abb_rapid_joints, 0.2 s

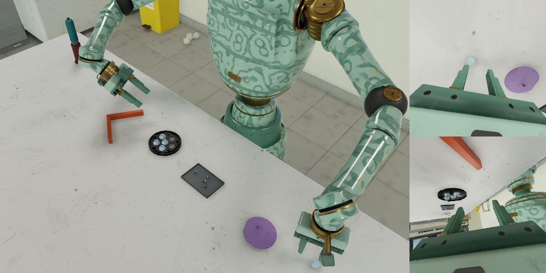R joints 68 48 -74 85 149 -94 115, 444 -171 862, -38 67 -64, -87 -50 0, 64. L joints 70 64 -73 61 111 -90 42, 500 553 807, 0 -2 -100, 33 -94 2, 41. Torso joints 289. Camera 989 649 1630, -51 -49 -71, -69 72 0
T_ROB_R: MoveAbsJ [67.8,47.9,-74.2,85.4,149.2,-94.4,114.7], vmax, fine, tool0;
T_ROB_R: g_MoveTo 64.4;
T_ROB_L: MoveAbsJ [69.8,63.8,-73.4,61.3,110.7,-89.8,42.5], vmax, fine, tool0;
T_ROB_L: g_MoveTo 40.5;
Set_torso [288.7];

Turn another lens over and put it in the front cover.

T_ROB_L: MoveAbsJ [69.9,63.1,-72.8,57.8,110.5,-89.8,39.7], vmax, fine, tool0;
